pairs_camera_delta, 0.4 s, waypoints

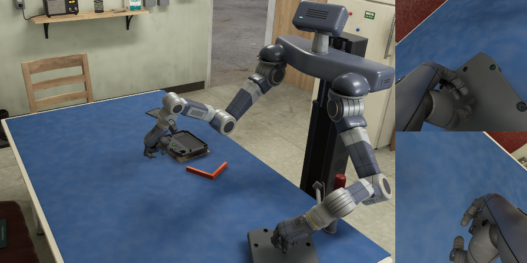R -152 99 1651, 21 78 59, -95 30 -5, 9, tips 18 30 106, 18 64 108, 7 43 74, -10 40 66, -21 39 59. L 276 349 1294, -3 77 64, 100 0 5, 17, tips 15 -33 124, 24 -64 125, 6 -65 124, -10 -41 60, -21 -40 54. Base. Camera 1728, 2 -89 -45

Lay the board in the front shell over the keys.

R: position x=+0 y=+0 z=+0 rotation rx=-0.1 ry=+0.0 rz=+0.0 grip=+1 thumb thumb_x=+0 thumb_y=+0 thumb_z=+0 index index_x=+0 index_y=+0 index_z=+0 middle middle_x=+0 middle_y=+0 middle_z=+0 ring ring_x=+0 ring_y=+0 ring_z=+0 little little_x=-1 little_y=+1 little_z=-1 | L: position x=-1 y=+8 z=+7 rotation rx=-0.1 ry=+0.0 rz=+0.0 grip=+5 thumb thumb_x=+0 thumb_y=+4 thumb_z=+1 index index_x=+0 index_y=-1 index_z=+1 middle middle_x=+0 middle_y=-1 middle_z=+1 ring ring_x=+0 ring_y=+1 ring_z=+6 little little_x=+0 little_y=+0 little_z=+5 | base forward=+0 left=+1 turn_left=+0.0
